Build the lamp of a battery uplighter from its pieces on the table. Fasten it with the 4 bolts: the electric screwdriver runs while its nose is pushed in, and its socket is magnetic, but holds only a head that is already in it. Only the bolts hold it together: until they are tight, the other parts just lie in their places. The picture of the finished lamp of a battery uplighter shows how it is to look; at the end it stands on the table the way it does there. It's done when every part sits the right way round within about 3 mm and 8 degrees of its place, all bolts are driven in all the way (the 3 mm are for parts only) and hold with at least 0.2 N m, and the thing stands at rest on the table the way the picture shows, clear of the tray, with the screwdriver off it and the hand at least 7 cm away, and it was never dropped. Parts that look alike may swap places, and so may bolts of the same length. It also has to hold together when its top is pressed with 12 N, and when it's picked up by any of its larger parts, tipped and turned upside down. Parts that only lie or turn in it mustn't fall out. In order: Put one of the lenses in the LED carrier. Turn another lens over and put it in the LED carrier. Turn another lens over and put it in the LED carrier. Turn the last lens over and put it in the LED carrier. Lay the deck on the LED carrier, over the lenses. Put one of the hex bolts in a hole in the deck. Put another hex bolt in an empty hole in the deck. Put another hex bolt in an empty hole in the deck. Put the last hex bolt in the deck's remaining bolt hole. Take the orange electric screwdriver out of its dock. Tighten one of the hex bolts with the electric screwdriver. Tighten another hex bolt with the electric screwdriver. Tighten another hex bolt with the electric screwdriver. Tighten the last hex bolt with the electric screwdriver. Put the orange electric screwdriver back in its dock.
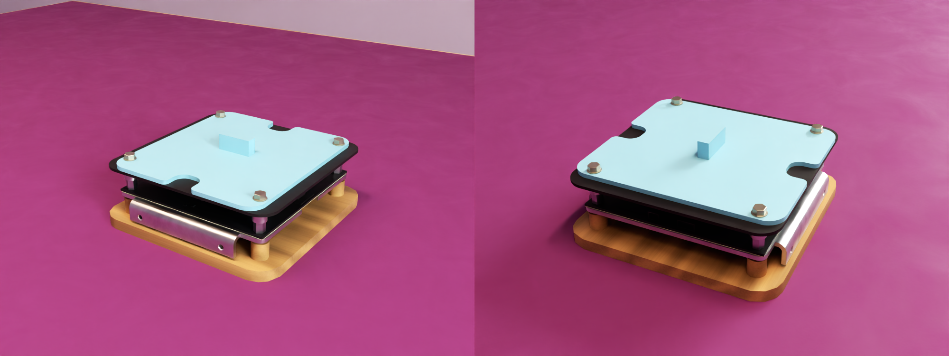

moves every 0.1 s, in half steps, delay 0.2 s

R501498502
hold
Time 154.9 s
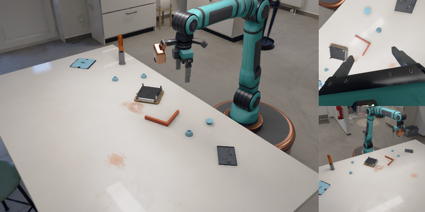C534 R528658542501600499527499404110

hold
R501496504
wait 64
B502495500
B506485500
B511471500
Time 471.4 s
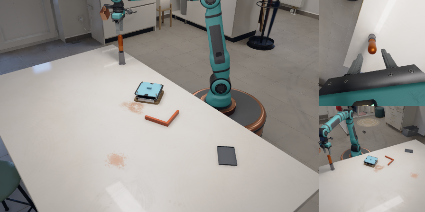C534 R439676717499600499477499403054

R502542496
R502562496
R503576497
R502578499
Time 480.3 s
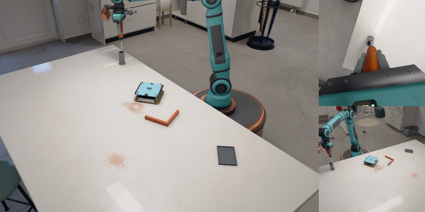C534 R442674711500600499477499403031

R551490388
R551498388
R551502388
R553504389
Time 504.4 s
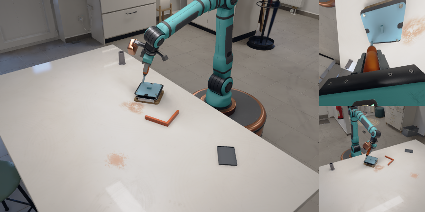C534 R486692619476590536474530408031

R511504488511500507500
R508498493
R504490499
R503484500
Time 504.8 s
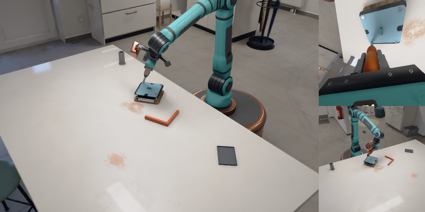C534 R487694617473587542473535410031

R501480502497500500500
R500478503495500497500
R500470503489500493500
R503462497485500492500
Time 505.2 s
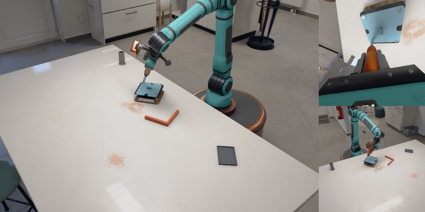C534 R487691617474588541473534410031

R508458488480500488500
R515456477477500485500
R520462467476500484500
R525470458474500485500
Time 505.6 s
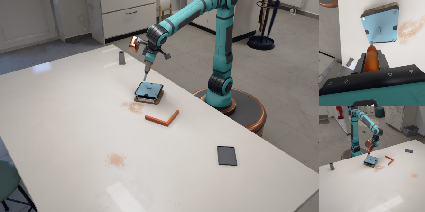C534 R488685615480593530475525406031

R528478455474500485500
R529486454474500485500
R528492455476500484500
R526500454476500484500
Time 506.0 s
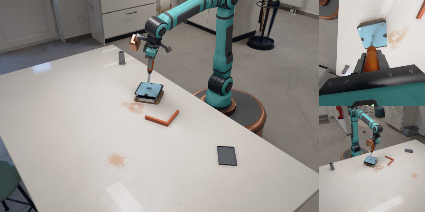C534 R493681607489598515477513404031

R521506461478500487500
R518510469482500489500
R514510483488500492500
R508508491
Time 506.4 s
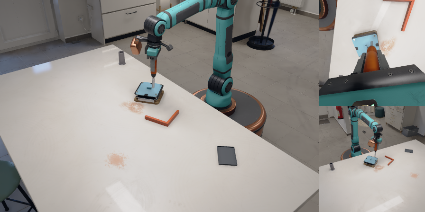C534 R496682599497600502477502403031

R506504498496500498500
R503500500
hold
hold
